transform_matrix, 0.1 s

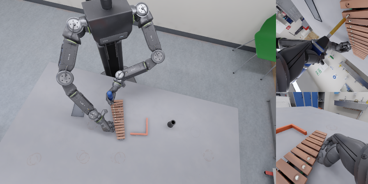R 623 -205 20, 7 58 -81, 99 -14 -1, 3, tips 14 28 91, 15 51 92, 5 37 63, -8 34 55, -18 33 50. L 496 -156 171, 98 -17 -11, 19 95 24, 0, tips 14 -50 100, 18 -59 104, 4 -34 103, -10 -48 102, -23 -48 90. Base. Camera 851 -162 1137, -35 19 -92, 38 92 5
right matrix: 0.113 0.991 0.075 0.623 0.802 -0.135 0.582 -0.205 0.587 -0.006 -0.810 0.020; gripper: 0.003; thumb: 0.014 0.028 0.091; index: 0.015 0.051 0.092; middle: 0.005 0.037 0.063; ring: -0.008 0.034 0.055; little: -0.018 0.033 0.050
left matrix: -0.063 0.187 0.980 0.496 0.254 0.953 -0.166 -0.156 -0.965 0.238 -0.108 0.171; gripper: 0.000; thumb: 0.014 -0.050 0.100; index: 0.018 -0.059 0.104; middle: 0.004 -0.034 0.103; ring: -0.010 -0.048 0.102; little: -0.023 -0.048 0.090
base: 0.000 0.000 0.000

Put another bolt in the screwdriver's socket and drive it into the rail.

right matrix: 0.113 0.991 0.074 0.622 0.802 -0.135 0.582 -0.205 0.586 -0.007 -0.810 0.021
left matrix: -0.065 0.188 0.980 0.496 0.254 0.953 -0.166 -0.156 -0.965 0.239 -0.110 0.168; thumb: 0.015 -0.067 0.091; index: 0.018 -0.053 0.103; middle: 0.004 -0.030 0.101
